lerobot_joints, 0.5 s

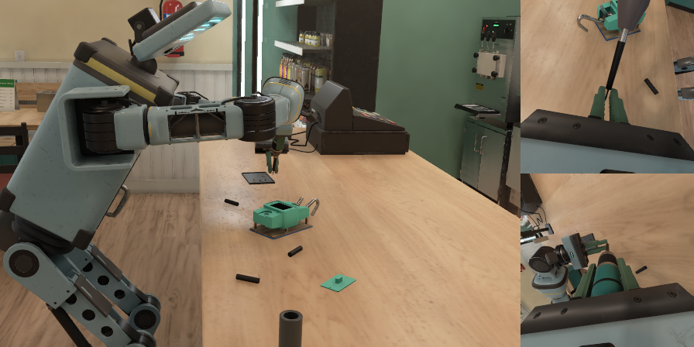R joints 124 3 -87 77 -75 56 -109, 517 181 216, 0 64 -77, 1 -77 -64, 37. L joints 91 65 -67 92 122 -71 106, 514 295 96, 0 -71 -70, -100 0 0, 9. Torso joints 362. Base. Camera 294 -1575 578, 9 96 -26, 100 -9 2
{"right_j1.pos": 123.7, "right_j2.pos": 2.9, "right_j3.pos": -87.1, "right_j4.pos": 77.1, "right_j5.pos": -75.3, "right_j6.pos": 55.5, "right_j7.pos": -109.4, "right_grip.pos": 34, "left_j1.pos": 91.5, "left_j2.pos": 65.2, "left_j3.pos": -66.8, "left_j4.pos": 91.6, "left_j5.pos": 121.8, "left_j6.pos": -70.8, "left_j7.pos": 105.7, "left_grip.pos": 9, "t1.pos": 362.0, "forward.pos": 0.0, "left.pos": 0.0, "turn_left.pos": 0.0}

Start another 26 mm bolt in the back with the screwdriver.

{"right_j1.pos": 125.0, "right_j2.pos": 4.8, "right_j3.pos": -86.7, "right_j4.pos": 79.5, "right_j5.pos": -74.8, "right_j6.pos": 57.2, "right_j7.pos": -108.4, "right_grip.pos": 0, "left_j1.pos": 93.1, "left_j2.pos": 67.3, "left_j3.pos": -65.8, "left_j4.pos": 90.0, "left_j5.pos": 120.2, "left_j6.pos": -75.4, "left_j7.pos": 102.6, "left_grip.pos": 9, "t1.pos": 362.1, "forward.pos": 0.0, "left.pos": -0.1, "turn_left.pos": 0.0}
